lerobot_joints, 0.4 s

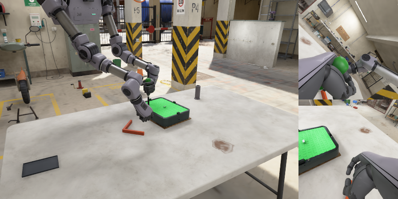R joints 30 -7 40 16 -56 -6, 530 -116 97, -40 29 -87, 92 20 -35, 1, tips 16 35 108, 22 58 110, 5 44 74, -11 40 66, -27 38 59. L joints 14 0 59 96 -73 -19, 453 -5 242, -32 -95 0, -95 32 -1, 0, tips 15 -21 123, 19 -28 114, 5 -43 76, -11 -39 74, -26 -36 72. Torso joints 672. Base. Camera 1086 -1072 641, -44 82 -37, 88 47 -1
{"right_j1.pos": 29.8, "right_j2.pos": -7.1, "right_j3.pos": 40.3, "right_j4.pos": 16.3, "right_j5.pos": -56.3, "right_j6.pos": -6.2, "right_grip.pos": 1, "right_thumb_x.pos": 15.6, "right_thumb_y.pos": 35.2, "right_thumb_z.pos": 108.0, "right_index_x.pos": 21.9, "right_index_y.pos": 58.3, "right_index_z.pos": 109.8, "right_middle_x.pos": 5.0, "right_middle_y.pos": 43.7, "right_middle_z.pos": 74.4, "right_ring_x.pos": -11.3, "right_ring_y.pos": 39.6, "right_ring_z.pos": 65.7, "right_little_x.pos": -27.0, "right_little_y.pos": 37.5, "right_little_z.pos": 59.5, "left_j1.pos": 13.5, "left_j2.pos": -0.3, "left_j3.pos": 59.1, "left_j4.pos": 96.0, "left_j5.pos": -72.5, "left_j6.pos": -18.9, "left_grip.pos": 0, "left_thumb_x.pos": 14.8, "left_thumb_y.pos": -21.5, "left_thumb_z.pos": 123.4, "left_index_x.pos": 18.9, "left_index_y.pos": -27.6, "left_index_z.pos": 114.2, "left_middle_x.pos": 5.0, "left_middle_y.pos": -42.9, "left_middle_z.pos": 75.8, "left_ring_x.pos": -11.0, "left_ring_y.pos": -39.1, "left_ring_z.pos": 74.2, "left_little_x.pos": -26.5, "left_little_y.pos": -36.0, "left_little_z.pos": 72.0, "t1.pos": 671.7, "forward.pos": 0.0, "left.pos": 0.0, "turn_left.pos": 0.0}

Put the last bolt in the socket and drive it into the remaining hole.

{"right_j1.pos": 29.8, "right_j2.pos": -7.1, "right_j3.pos": 40.2, "right_j4.pos": 16.3, "right_j5.pos": -56.1, "right_j6.pos": -6.2, "right_grip.pos": 1, "right_thumb_x.pos": 15.6, "right_thumb_y.pos": 35.8, "right_thumb_z.pos": 108.3, "right_index_x.pos": 22.1, "right_index_y.pos": 58.2, "right_index_z.pos": 110.0, "right_middle_x.pos": 5.0, "right_middle_y.pos": 43.7, "right_middle_z.pos": 73.9, "right_ring_x.pos": -11.5, "right_ring_y.pos": 40.1, "right_ring_z.pos": 65.4, "right_little_x.pos": -27.3, "right_little_y.pos": 37.5, "right_little_z.pos": 59.0, "left_j1.pos": 13.2, "left_j2.pos": -0.4, "left_j3.pos": 60.0, "left_j4.pos": 95.2, "left_j5.pos": -72.3, "left_j6.pos": -18.6, "left_grip.pos": 0, "left_thumb_x.pos": 19.6, "left_thumb_y.pos": -40.0, "left_thumb_z.pos": 120.2, "left_index_x.pos": 17.9, "left_index_y.pos": -13.0, "left_index_z.pos": 100.8, "left_middle_x.pos": 5.0, "left_middle_y.pos": -42.4, "left_middle_z.pos": 72.5, "left_ring_x.pos": -11.0, "left_ring_y.pos": -40.6, "left_ring_z.pos": 65.8, "left_little_x.pos": -26.7, "left_little_y.pos": -37.3, "left_little_z.pos": 58.9, "t1.pos": 669.6, "forward.pos": 0.0, "left.pos": 0.1, "turn_left.pos": 0.0}
